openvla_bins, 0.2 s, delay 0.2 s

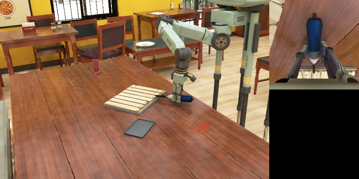R 239 41 1541, -3 90 43, -52 35 -78, 37. Base. Camera 690, -5 -92 -39

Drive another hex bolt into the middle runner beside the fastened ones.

119 105 119 110 146 105 42 128 128 128
